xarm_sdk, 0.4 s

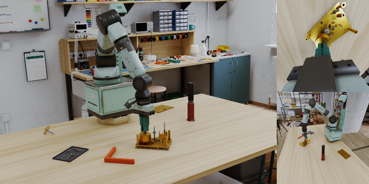R 444 -71 87, 1 1 -100, 98 21 1, 6. Camera 1736 -913 624, -82 52 -23, 54 84 -4
arm.set_servo_cartesian([443.9, -70.8, 87.0, 179.5, -0.7, 102.3])
arm.set_gripper_position(57)

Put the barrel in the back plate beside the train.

arm.set_servo_cartesian([443.9, -71.0, 86.0, 179.4, -0.7, 104.2])
arm.set_gripper_position(3)
